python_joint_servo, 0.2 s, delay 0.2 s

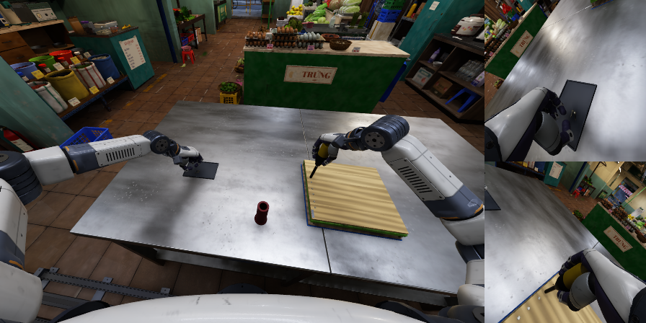R joints 34 57 -25 114 59 -75 22, 538 -287 163, 0 7 -100, 96 27 2, 27, tips 10 23 123, 24 62 125, 7 67 125, -10 44 56, -22 42 51. L joints 81 49 -103 86 91 -38 -10, 600 225 29, -6 6 -100, -70 71 9, 3, tips 18 -34 106, 18 -60 108, 6 -44 74, -10 -40 66, -21 -39 60. Torso joints 649. Base. Head 0 48. Camera 127 1 599, 67 0 -74, 0 -100 0
right.servo_j([0.587, 0.998, -0.433, 1.992, 1.035, -1.314, 0.377])
right.gripper.move(0.027)
right.move_thumb(0.010, 0.023, 0.123)
right.move_index(0.024, 0.062, 0.125)
right.move_middle(0.007, 0.067, 0.125)
right.move_ring(-0.010, 0.044, 0.056)
right.move_little(-0.022, 0.042, 0.051)
left.servo_j([1.408, 0.850, -1.803, 1.498, 1.583, -0.658, -0.179])
left.gripper.move(0.003)
left.move_thumb(0.018, -0.034, 0.106)
left.move_index(0.018, -0.060, 0.108)
left.move_middle(0.006, -0.044, 0.074)
left.move_ring(-0.010, -0.040, 0.066)
left.move_little(-0.021, -0.039, 0.060)
torso.move(0.649)
base.move(0.000, 0.000, 0.000)
head.move(0.001, 0.837)

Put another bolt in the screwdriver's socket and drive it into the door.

right.servo_j([0.577, 0.997, -0.436, 1.991, 1.024, -1.307, 0.383])
right.gripper.move(0.012)
right.move_thumb(0.020, 0.053, 0.114)
right.move_index(0.022, 0.054, 0.122)
right.move_middle(0.005, 0.054, 0.120)
right.move_little(-0.021, 0.041, 0.052)
left.servo_j([1.408, 0.848, -1.803, 1.495, 1.586, -0.659, -0.181])
left.gripper.move(0.004)
left.move_thumb(0.018, -0.033, 0.106)
left.move_index(0.018, -0.060, 0.107)
